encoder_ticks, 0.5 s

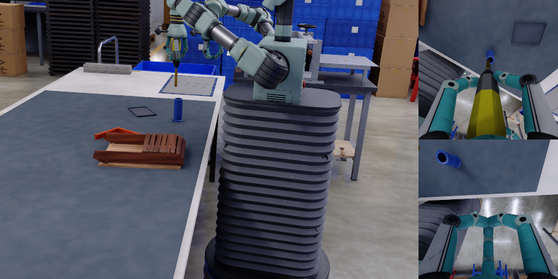R joints 134 66 -112 119 -108 122 -56, 371 -350 270, 0 0 -100, -42 -91 0, 0, tips 0 -6 132, 5 2 132, -6 4 132. L joints 118 -21 -102 44 -97 117 6, 489 -176 290, 1 3 -100, 95 -31 0, 27, tips 0 19 144, 7 -21 142, -24 2 143. Torso joints 276. Base. Camera -85 1842 652, 19 -93 -33, -98 -21 5
3577,2795,778,3397,819,3441,1410,0,0,-6,132,5,2,132,-6,4,132,3392,1812,888,2546,945,3382,2111,27,0,19,144,7,-21,142,-24,2,143,276,0,0,2048

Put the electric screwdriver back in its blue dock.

3577,2797,775,3395,818,3441,1405,0,0,1,127,-4,-3,124,4,-2,124,3392,1807,886,2535,945,3386,2104,12,1,1,134,-11,2,126,6,7,128,276,0,-5,2033
